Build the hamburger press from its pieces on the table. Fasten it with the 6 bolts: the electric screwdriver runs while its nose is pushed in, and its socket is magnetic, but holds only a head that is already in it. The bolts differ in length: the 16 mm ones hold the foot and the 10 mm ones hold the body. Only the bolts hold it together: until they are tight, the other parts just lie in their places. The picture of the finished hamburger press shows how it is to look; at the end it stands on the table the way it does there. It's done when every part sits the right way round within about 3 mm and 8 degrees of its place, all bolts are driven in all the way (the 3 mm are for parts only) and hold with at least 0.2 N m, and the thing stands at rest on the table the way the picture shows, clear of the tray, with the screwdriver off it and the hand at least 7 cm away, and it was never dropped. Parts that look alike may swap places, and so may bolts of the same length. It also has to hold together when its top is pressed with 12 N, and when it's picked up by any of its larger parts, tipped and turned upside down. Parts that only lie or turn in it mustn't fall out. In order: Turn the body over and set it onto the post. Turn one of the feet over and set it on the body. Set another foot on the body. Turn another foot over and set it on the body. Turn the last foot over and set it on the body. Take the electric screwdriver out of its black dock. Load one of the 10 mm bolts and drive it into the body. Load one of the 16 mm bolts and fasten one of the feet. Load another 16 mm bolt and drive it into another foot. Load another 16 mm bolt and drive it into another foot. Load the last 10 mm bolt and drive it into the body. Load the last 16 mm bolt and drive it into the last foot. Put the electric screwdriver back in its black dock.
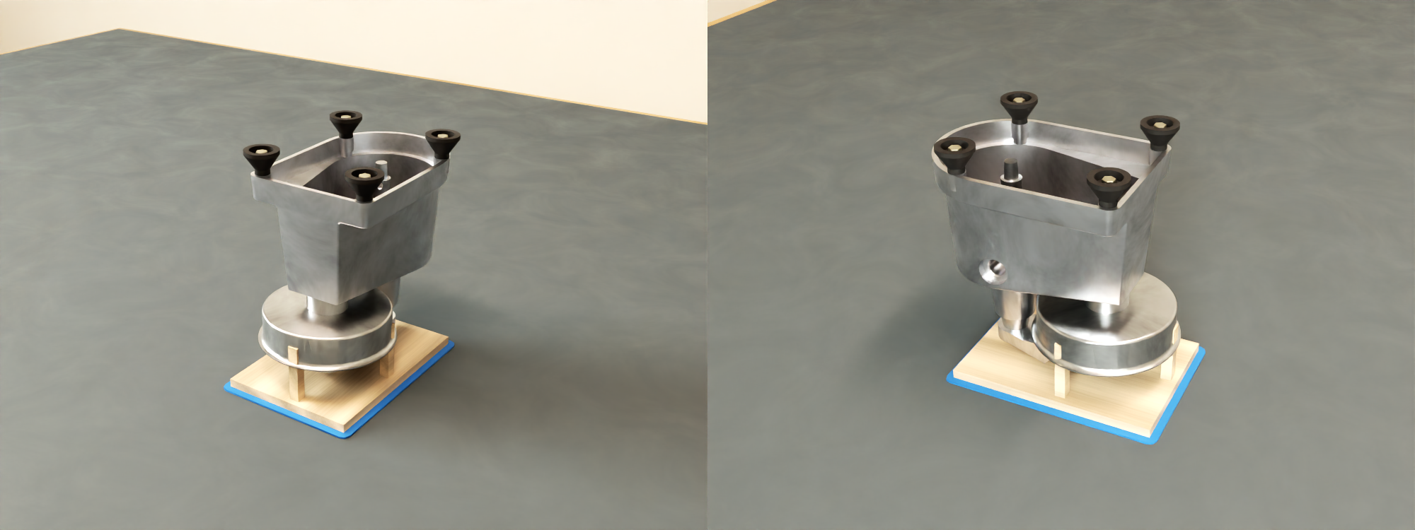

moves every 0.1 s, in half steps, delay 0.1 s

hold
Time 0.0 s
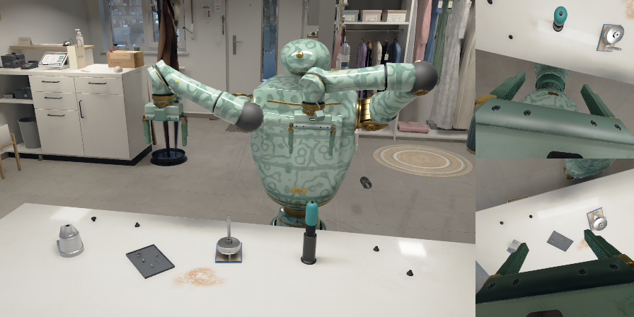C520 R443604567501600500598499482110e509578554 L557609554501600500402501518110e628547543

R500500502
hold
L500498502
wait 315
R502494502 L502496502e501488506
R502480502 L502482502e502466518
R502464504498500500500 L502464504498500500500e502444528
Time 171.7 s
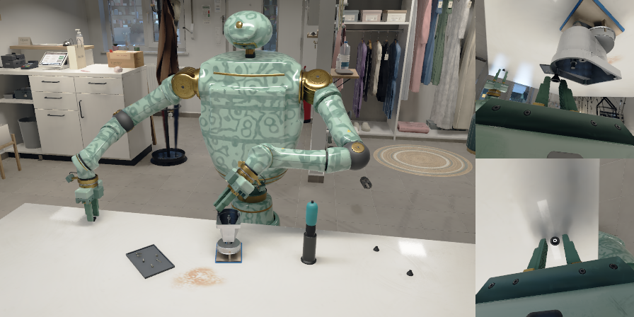C520 R369681584500600501518499598030e387608653 L484651545433570477533501406019e593611558

R500500500
R500500500500500500497
R500500500500500500496
hold
R500498502500500500497
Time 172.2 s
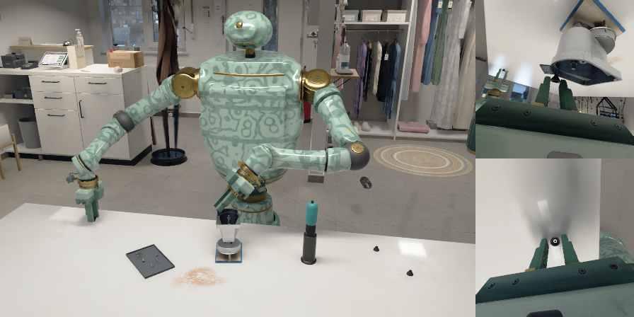C520 R369681584500600501518500598026e387608653 L484651545433570477533501406018e593611558

hold
R500500500500500500497
hold
R502500500500500500497
hold
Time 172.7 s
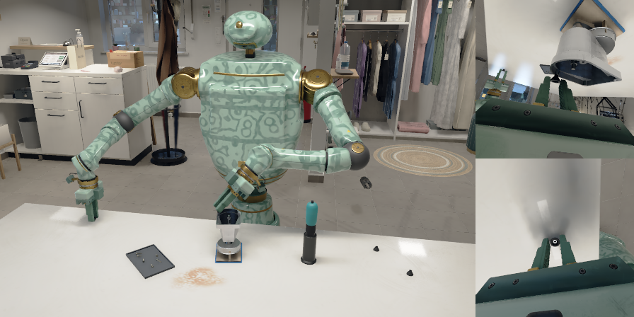C520 R369681584500600501518499598020e387608653 L484651545433570477533501406018e593611558

hold
R500498500
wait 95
L500500500500500500510
hold
hold
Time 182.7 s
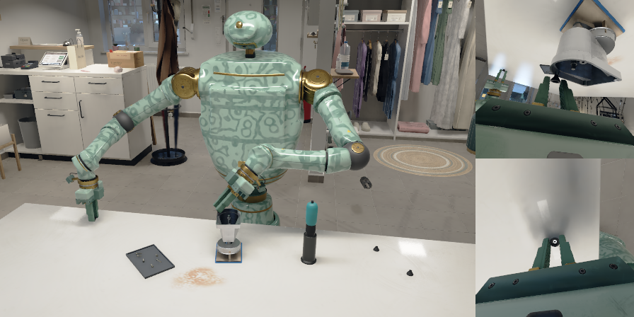C520 R369681584500600501518499598018e387608653 L484651545433570477533501406028e593611558

hold
R500496502 L502496500
R500492500 L502492500
R504484498 L504486500
R510476499 L510480501
R521470494 L524474500500500500505
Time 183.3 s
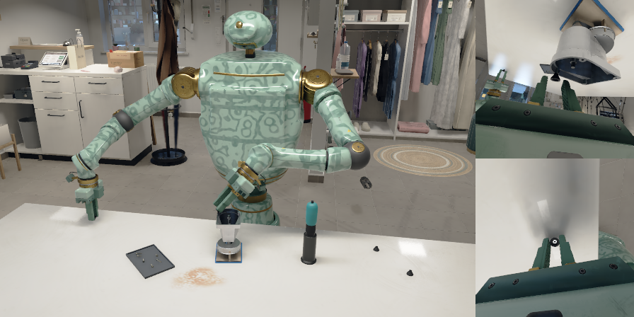C520 R370679584500600501518500598018e386606653 L484649545433570477533501406028e594609557

R535468485e496494496 L540472497
R552468474 L559476495502498498497
R573472468 L577484493508494499500
R587474463 L587490491514486499500
R596474460e511524463 L591494492522476498500
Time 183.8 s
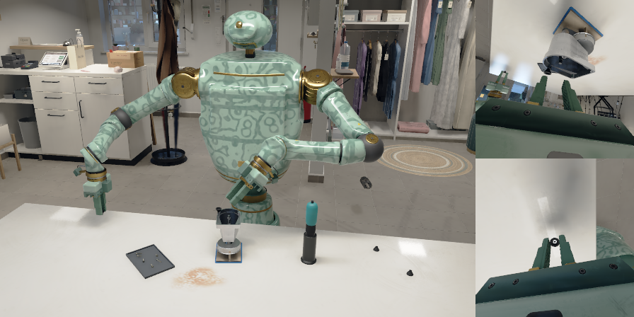C520 R381672579499600501518500598018e385605651 L497644544434571477535503406030e605603559

R596476460 L589500494532468497500
R598478460 L587504495538458497500
R598478458 L585504495543452496500
R596476458 L585504495543448494500
R596474458e528528432 L585502495543446494500
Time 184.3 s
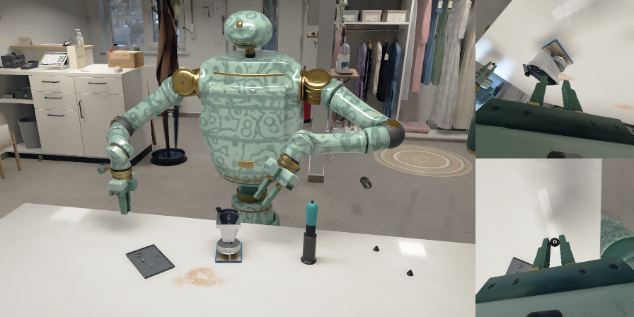C520 R407666568499600501518499598018e388612639 L520644542442579479563527427030e623595567

R594474460 L583504497541446493500
R594476458 L583504495539444491500
R592476458 L583502495537442491500
R592476458e545510424 L585502495535442491500
R592476458 L585500495533440491500
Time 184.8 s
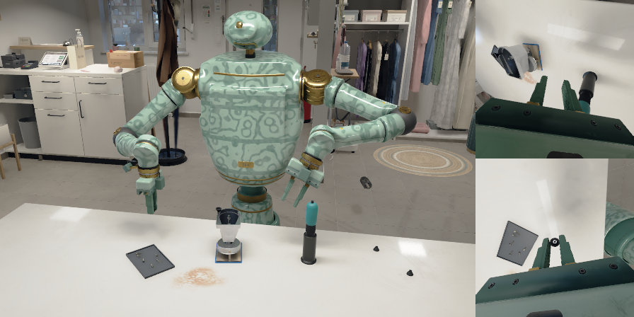C520 R432659556499600501518499598018e397617619 L542644541457589484590540480030e633586575

R594478458 L585498495531438489500
R592478458 L583500495527440488500
R594478456e563494425 L585500495525440488500
R596476458 L587500495523438488500
R596474460 L587500497521436486500
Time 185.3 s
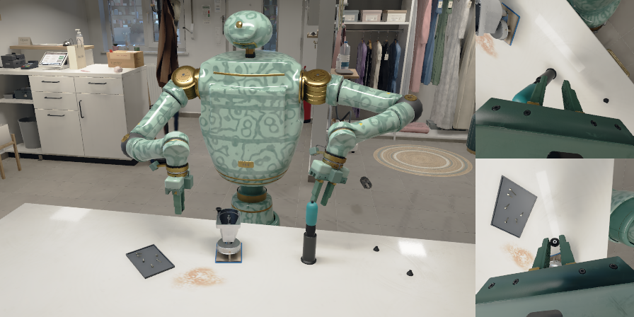C520 R460653543500600501518499598018e415615594 L567644539474596490584527546030e641577585

R594474460e574484438 L585500497519438486500
R594474460 L581504497517438485500
R591474464 L579512495515438485500
R589476465e582478457 L577522495513440485500
R585482465 L571536496509448485500
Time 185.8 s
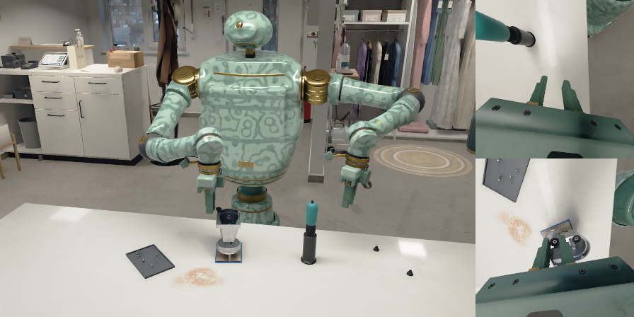C520 R482647534499600501518499598018e431610581 L587645538489599496550509586030e644575590

R573490468 L567550496507460489500
R556500477 L563562495505472492500
R537510485 L556566497501482494500
R521516492 L546566498
R508518497e517516508 L536562499
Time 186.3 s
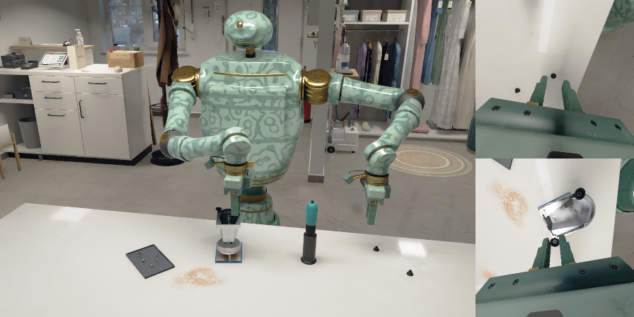C520 R500645526499600501518499598018e449607575 L605660537499600500518500598030e644576591

R502514498 L524558500
R498510500 L514550499
L506540499500500498500
L500528500
L498518502
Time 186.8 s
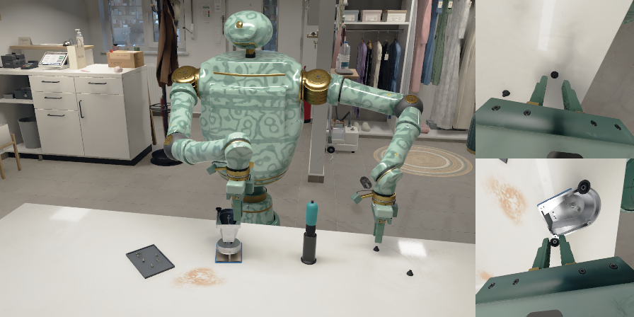C520 R501648526500600501518499598018e451609576 L611674536500600500518500598030e643581589

L500510502
hold
hold
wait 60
R502500502 L500502502
R502504502 L500508502
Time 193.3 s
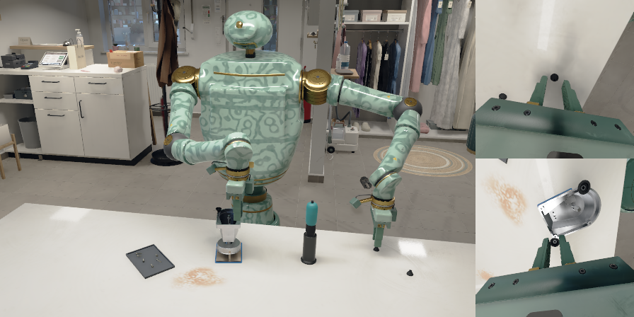C520 R501648526500600501518499598018e451609576 L611677536500600500518500598030e642582588

R502508502 L502516500
R502512502 L502522500
R502514502 L502522500
R500512500 L500520500
R500506500 L500514500
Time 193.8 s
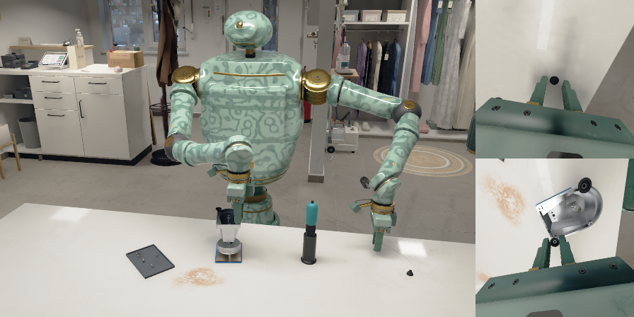C520 R501651526500600501518499598018e451611577 L611682536500600500518500598030e641584587

R500504500 L500508502
hold
hold
hold
L500502502500500500497
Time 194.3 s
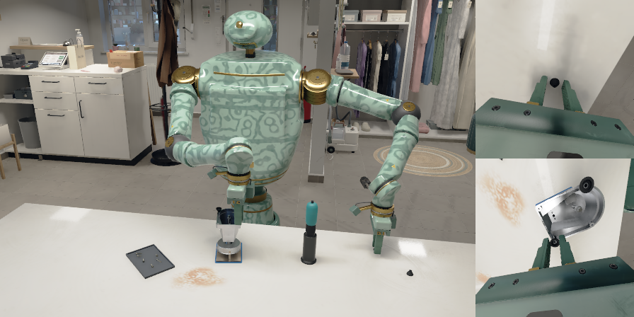C520 R501652526500600501518499598018e452611577 L611684536500600500518500598030e641585587

L500502502500500500496
hold
L498502500500500500497
hold
L498502500500500502497
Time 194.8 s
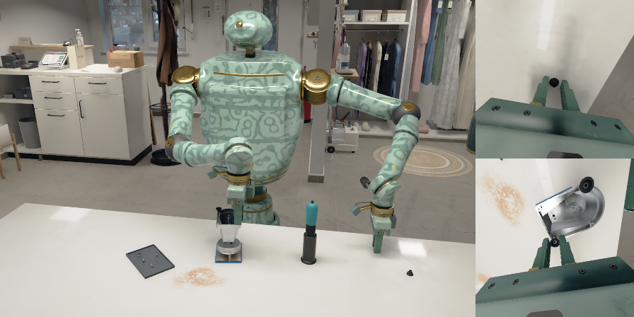C520 R501652526500600501518499598018e452611577 L611684536500600500518500598024e641585587

hold
L500502500500500500497
hold
L500502500500500500497
hold
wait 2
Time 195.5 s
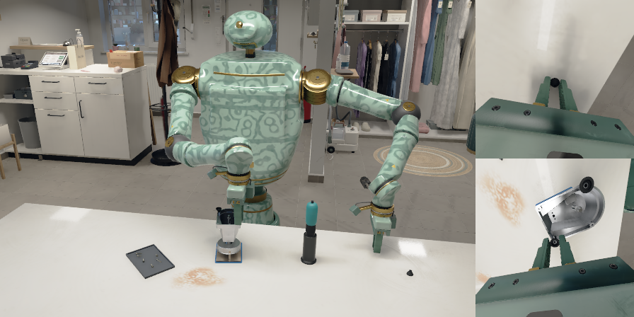C520 R501652526500600501518499598018e452611577 L611684536500600500518500598018e641585587

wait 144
Le501512508
Le501522516
Le501524516
Le501524516
Le498526518
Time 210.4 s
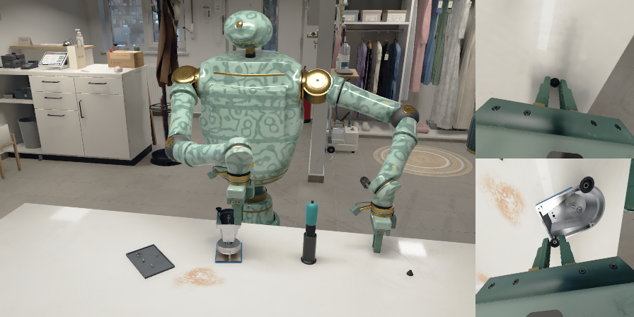C520 R501652526500600501518499598018e452611578 L611684536500600500518500598018e641588589

Le498528518
Le496530520
L498502500e496534522
Le492536521
Le490540523
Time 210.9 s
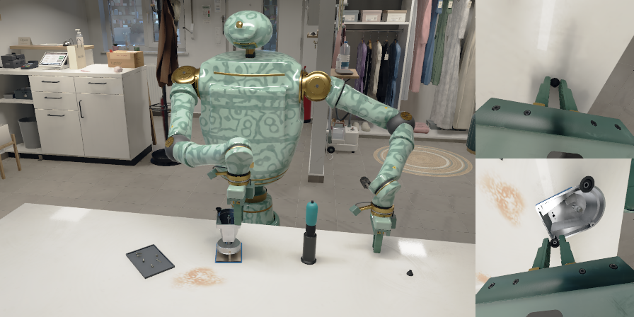C520 R501652526500600501518499598018e452611577 L611684536500600500518500598018e640597595

Le486546527
Le482554529
Le475558530
Le469562529
L500502500e470552524
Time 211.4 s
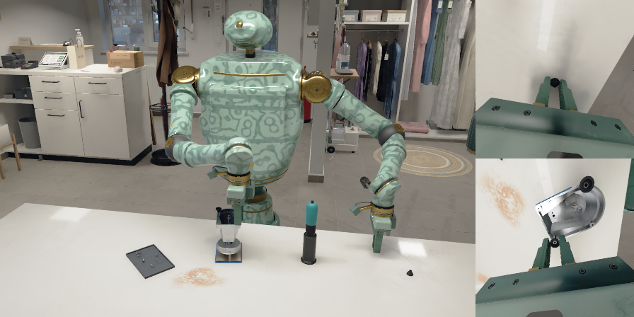C520 R501652526500600501518499598018e452611578 L611684536500600500518500598018e636608601

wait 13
R500500500500500500510
hold
hold
hold
hold
hold
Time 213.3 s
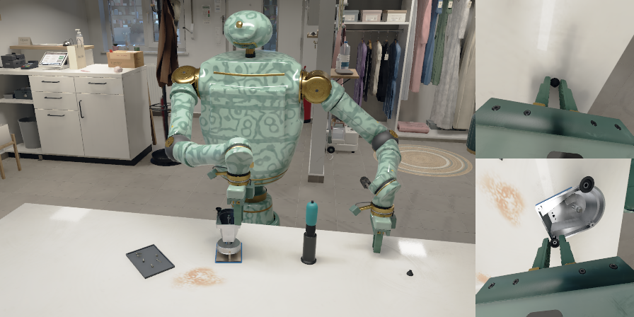C520 R501652526500600501518499598018e452611578 L611684536500600500518500598018e633615604

hold
R500496500 L500498500
R500492502 L500494500
R500484502498500498500 L498482500
R500476504497500494500 L498470500
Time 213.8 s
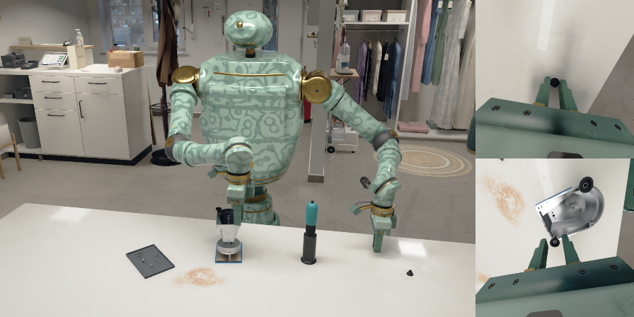C520 R501651526500600501518499598028e451611577 L611683536500600500518500598018e633614604

R497466508493498485500 L494452499
R495460512488498477505 L490436501
R494456518483496464500 L484422501500498502500e523460492
R492454525476494454497 L480412500501494506500
R489452529473494445500e441570575 L476404502505488514500
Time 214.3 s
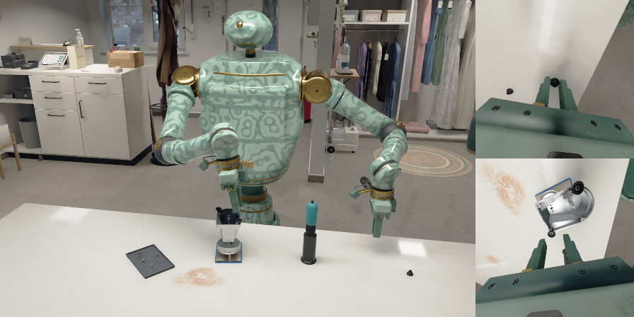C520 R500640530526596487516509598033e438617584 L608665536498600499516501599018e639604602

R485448533469494443500 L470400501508480523500
R485448533469496443500 L466398501512472529500
R485448533469496443500e479566603 L466396499515466535500e519440490
R490454527470496447500 L460400501519462540500
R496464518474496458500 L454410502521462542500
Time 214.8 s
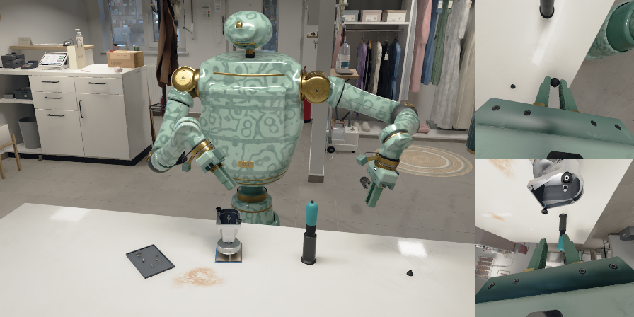C520 R497628538566568467520526594030e430632604 L600641536475597505494493600018e644590599

R505476508481498468500 L444420501524462542500
R512488503488498477500 L432436502528464543500
R512498499493500487500 L416452499531464541500e489520483
R510504497 L402470498533466541500
L390482497537468541500
